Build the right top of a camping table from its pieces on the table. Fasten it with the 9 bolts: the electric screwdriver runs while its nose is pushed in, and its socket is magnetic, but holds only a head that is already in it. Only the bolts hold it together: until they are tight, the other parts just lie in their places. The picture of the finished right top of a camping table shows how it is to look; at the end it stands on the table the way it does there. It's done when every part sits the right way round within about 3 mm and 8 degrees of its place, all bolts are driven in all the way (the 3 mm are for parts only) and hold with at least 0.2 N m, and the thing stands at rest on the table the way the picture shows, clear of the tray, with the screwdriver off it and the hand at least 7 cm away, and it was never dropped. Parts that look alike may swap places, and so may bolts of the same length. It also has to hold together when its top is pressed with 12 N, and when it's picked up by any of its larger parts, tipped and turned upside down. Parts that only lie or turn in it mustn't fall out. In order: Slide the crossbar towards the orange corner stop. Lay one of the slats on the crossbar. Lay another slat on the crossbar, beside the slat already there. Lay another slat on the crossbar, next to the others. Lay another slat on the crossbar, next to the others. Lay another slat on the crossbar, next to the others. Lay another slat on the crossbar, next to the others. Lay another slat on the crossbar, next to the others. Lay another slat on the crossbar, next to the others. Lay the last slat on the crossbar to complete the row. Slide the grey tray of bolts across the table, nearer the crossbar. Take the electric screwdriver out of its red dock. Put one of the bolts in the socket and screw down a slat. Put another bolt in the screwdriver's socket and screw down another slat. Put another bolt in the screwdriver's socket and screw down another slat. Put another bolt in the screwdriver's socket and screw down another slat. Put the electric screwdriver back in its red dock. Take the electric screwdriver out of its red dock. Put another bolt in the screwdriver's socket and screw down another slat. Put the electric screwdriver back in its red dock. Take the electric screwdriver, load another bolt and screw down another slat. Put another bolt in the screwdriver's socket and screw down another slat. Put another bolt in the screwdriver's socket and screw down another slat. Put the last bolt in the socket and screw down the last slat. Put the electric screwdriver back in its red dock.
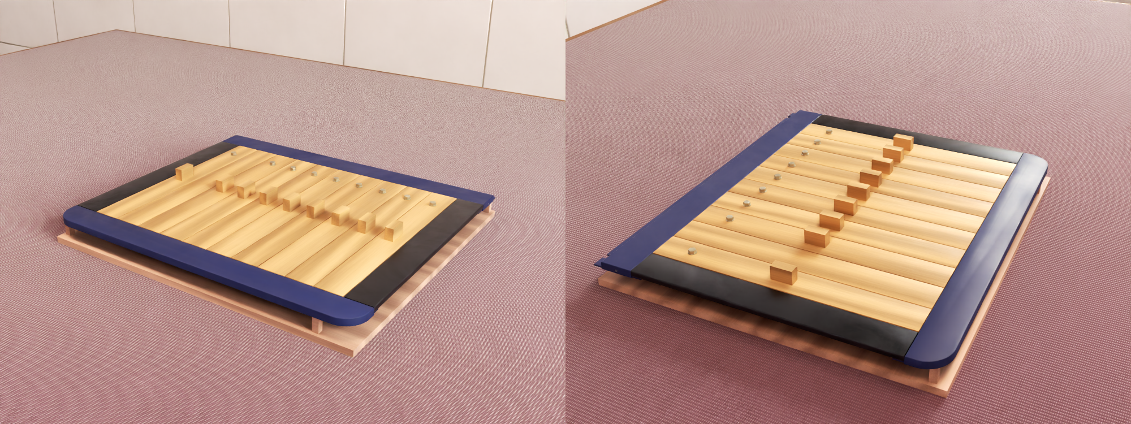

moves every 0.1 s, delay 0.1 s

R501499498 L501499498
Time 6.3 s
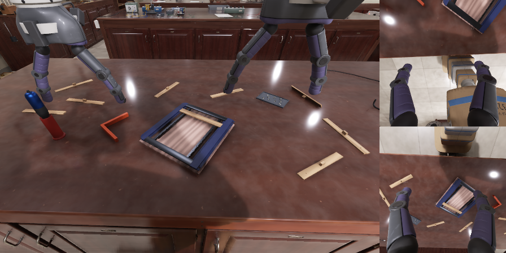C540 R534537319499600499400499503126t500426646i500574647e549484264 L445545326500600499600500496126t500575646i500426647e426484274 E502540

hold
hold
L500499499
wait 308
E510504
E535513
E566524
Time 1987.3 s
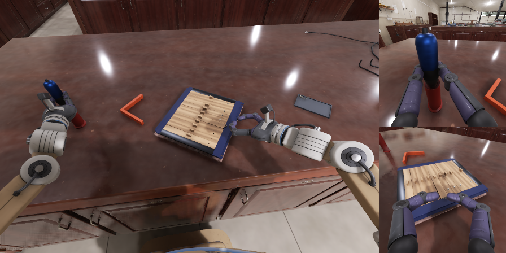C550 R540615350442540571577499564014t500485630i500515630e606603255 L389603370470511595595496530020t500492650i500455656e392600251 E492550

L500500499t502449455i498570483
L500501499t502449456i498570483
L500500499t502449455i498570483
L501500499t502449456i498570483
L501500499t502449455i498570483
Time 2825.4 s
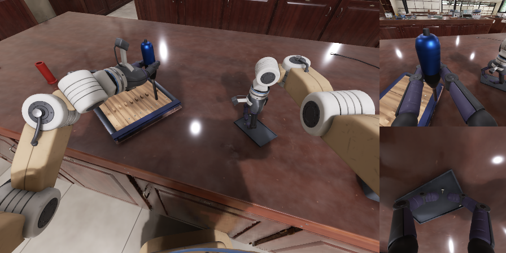C550 R558634365499600501499499600015t500484631i500515631e572566311 L473573369550524583586494450013t500491650i500462657e417594274 E492550

Lt506450457i494564482
Lt506451459i494564482
Lt506450457i494564482
Lt506451459i494564482
Lt506450457i494564483
Lt506451458i494564483
Lt506450457i494564483
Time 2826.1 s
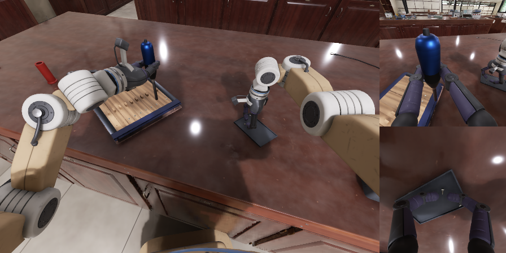C550 R558634365499600501499499600015t500484631i500515631e572566311 L473573369550524583586494450013t500491650i500462657e417594274 E492550

Lt506451458i494565483
Lt506451458i494565482
Lt506451458i494565482
Lt506451458i494565482
Lt506451458i494565482
Lt506451458i494565482
Lt506451458i494564482
Lt506451458i494564482
Lt506451458i494564482
Lt506451458i494564482
Lt506451458i494564482
Lt506451458i494564482
Lt506451458i494564482
R499499497 Lt506451458i494564483
R499501497 Lt506451458i494564483
R499502497 Lt506451458i494564483
R499503497 Lt506451458i494565483
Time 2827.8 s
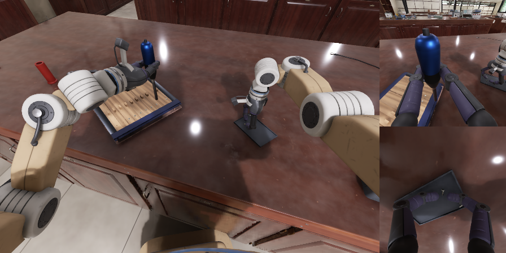C550 R557635365499600501499499600015t500484631i500515631e572566311 L473573369550524583586494450014t500491650i500461657e417594274 E492550

R499503498 Lt506451458i494565482
R500502498 Lt506451458i494565482
Lt506451458i494565482
R500500497 Lt506451458i494565482
Lt506451458i494565482
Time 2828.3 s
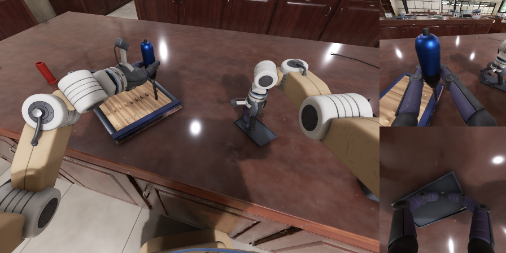C550 R557637365499600501499499600015t500484631i500515631e572568310 L473573369550524583586494450013t500491650i500461657e417594274 E492550

R500500498 Lt506451458i494564482
Lt506451458i494564482
R500500497 Lt506451458i494564482
R500498497 Lt506451458i494564482
Lt506451458i494564482
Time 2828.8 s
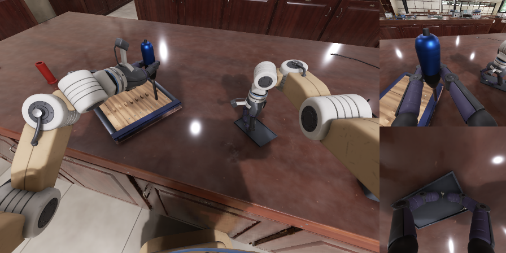C550 R557637365499600501499499600014t500484630i500515631e572568310 L473573369550524583586494450013t500491650i500462657e417594274 E492550

Lt506451458i494564482
Lt506451458i494564482
Rt500500499 Lt506451458i494564483
Lt506451458i494564483
Lt506451458i494564483
Lt506451458i494564483
Rt500500501 Lt506451458i494565482
R499499497 Lt506451458i494565482
R499502497 Lt506451458i494565482
R499504497t500501499i500498499 Lt506451458i494565482
R500505497t500505498i500492497 Lt506451458i494565482
R500505497t500508497i500487494 Lt506451458i494565482
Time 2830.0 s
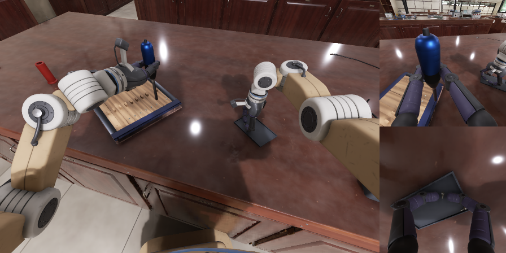C550 R557638365499600501499499600013t500485629i500514630e572569310 L473573369550524583586494450013t500491650i500461657e417594274 E492550

Rt500508497i500487494 Lt506451458i494565482
R500503497t500505499i500492497 Lt506451458i494565482
R500504497t500503501i500496499 Lt506451458i494565482
Rt500501502i500499501 Lt506451458i494565482
R500505497t500499503i500501502 Lt506451458i494565482
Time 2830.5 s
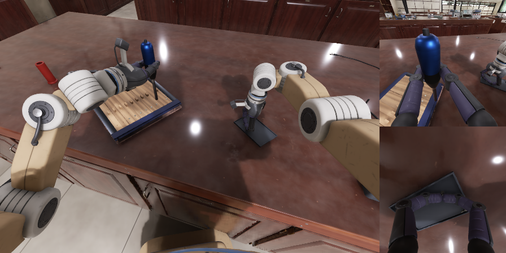C550 R557638366499600501498499600000t500491625i500506626e572569310 L473573369550524583586494450013t500491650i500461657e417594274 E492550

Rt500500502i500499501 Lt506451458i494565482
Ri500498501 Lt506451458i494565482
Rt500503501i500495499 Lt506451458i494565482
Rt500505500i500492497 Lt506451458i494565482
R500505497 Lt506451458i494565482
Rt500506499i500491496 Lt506451458i494565482
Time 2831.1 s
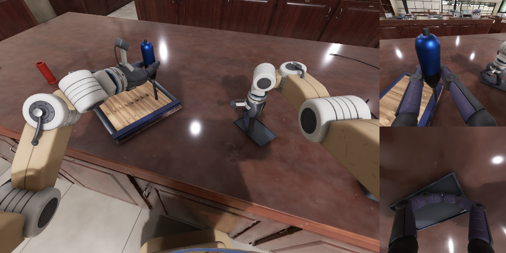C550 R558638366499600501498499600000t500491625i500506626e572569310 L473573369550524583586494450013t500491650i500461657e417594274 E492550

Lt506451458i494565482
Lt506451458i494565482
Lt506451458i494565482
Lt506451458i494565482
Lt506451458i494565482
Lt506451458i494565482
Lt506451458i494565482
Lt506451458i494565482
Rt500510497i500485492 Lt506451458i494565482
R500503497t500512495i500482489 Lt506451458i494565482
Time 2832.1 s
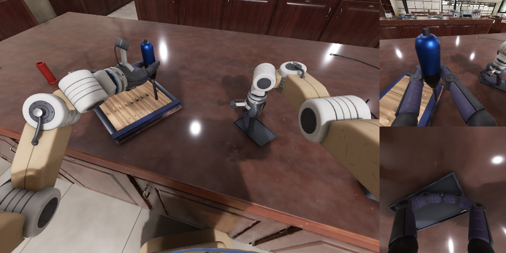C550 R558638366499600501499499600000t500491625i500506626e572569310 L473573370550524583586494450013t500491650i500461657e417594274 E492550

R500502497 Lt506451458i494565482
R500502497t500512494i500481488 Lt506451458i494565482
R500501497i500481487 Lt506451458i494565482
R500500497t500513493 Lt506451458i494565482
R500499497 Lt506451458i494565482
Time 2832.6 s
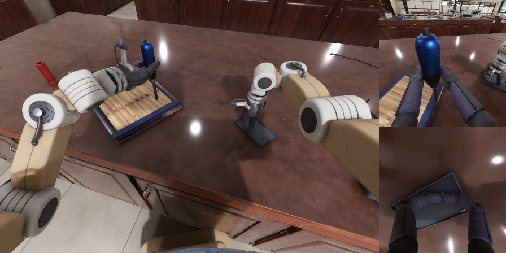C550 R557638366499600501499499600000t500492626i500506627e572569310 L473573369550524583586494450013t500491650i500461657e417594274 E492550

Lt506451458i494565482
Ri500480485 Lt506451458i494565482
Lt506451458i494565482
Lt506451458i494565482
R500499497 Lt506451458i494565482
Lt506451458i494565482
Ri500481486 Lt506451458i494565482
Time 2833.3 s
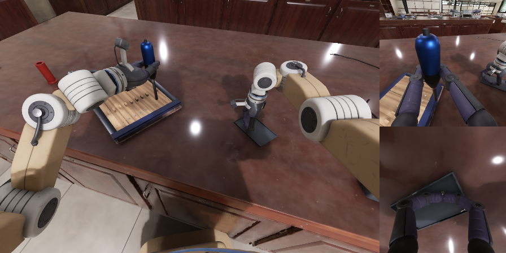C550 R557638365499600501499499600000t500492627i500506628e572569310 L473573369550524583586494450013t500491650i500461657e417594274 E492550

Rt500509495i500484489 Lt506451458i494565482
Rt500507496i500487491 Lt506451458i494565482
R500499497t500504498i500490494 Lt506451458i494565482
Rt500502499i500494496 Lt506451458i494565481
Rt500500501i500498499 Lt506451458i494565481
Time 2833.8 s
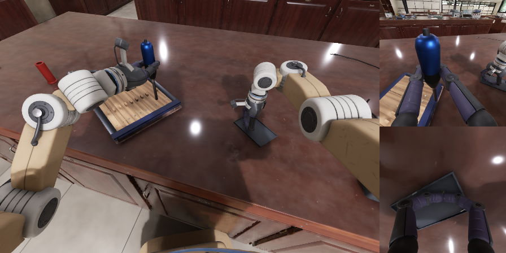C550 R557638365499600501499499600000t500493627i500506628e572569310 L473573369550524583586494450013t500491650i500461657e417594274 E492550

R500498497t500498502i500499500 Lt506451458i494565481
Lt506451458i494564482
Rt500502500i500497499 Lt506450457i494564482
Ri500498500 Lt506451458i494564482
Ri500497499 Lt506450457i494564482
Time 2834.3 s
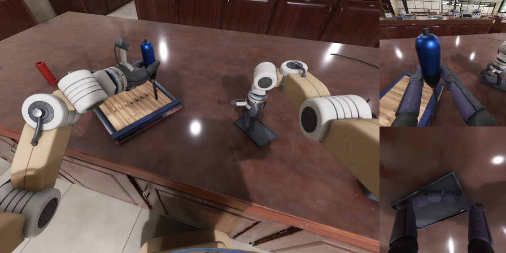C550 R557638365499600501499499600000t500492628i500506628e572569310 L473573369550524583586494450012t500491650i500462657e417594274 E492550

Rt500503499 Lt506451458i494564482
R499498497t500502500i500497499 Lt506450457i494564482
Lt506451458i494563483
Lt506450457i494563483
R500498498t500502499 Lt506451458i494563483
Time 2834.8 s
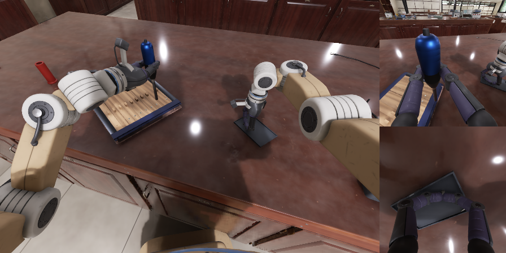C550 R557637365499600501499499600000t500493629i500506629e572569310 L473573369550524583586494450013t500491650i500462657e417594274 E492550

Lt506451458i494563483
Lt506451458i494563483
R500497497i500496498 Lt506451458i494563483
Lt506451458i494563483
R500496497 Lt506451458i494563483
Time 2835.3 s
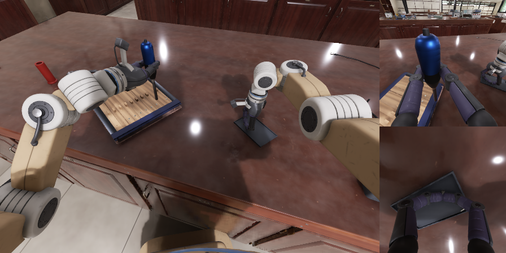C550 R557637365499600501499499600000t500493629i500506629e572568310 L473573369550524583586494450013t500491650i500462657e417594274 E492550

R500495498t500503499i500495498 Lt506451458i494563483
R500494498t500503498i500494497 Lt506451458i494563483
R499493497t500504498i500493496 Lt506451458i494563483
R499492497i500494496 Lt506451458i494563483
R499492497t500503499i500496498 Lt506451458i494563483
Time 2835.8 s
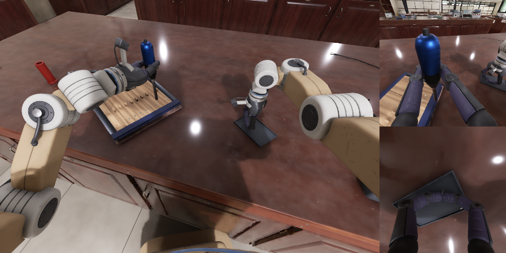C550 R558636365499600501499499600000t500493629i500506630e572567310 L473573369550524583586494450013t500491650i500462657e417594274 E492550

R500493497 Lt506451458i494563484
R499495497 Lt506451458i494563484
Ri500495497 Lt506451458i494563484
Lt506451458i494564483
Lt506451458i494565483
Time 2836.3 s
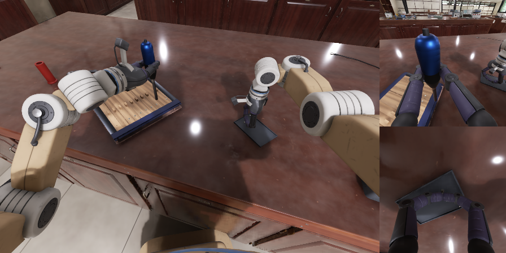C550 R557634365499600501499499600000t500493629i500506630e572566311 L473573369550524583586494450014t500491650i500460657e417594274 E492550

Lt506451458i494565483
Lt506451458i494564483
Lt506451458i494565483
Lt506451458i494565483
Lt506451458i494565483
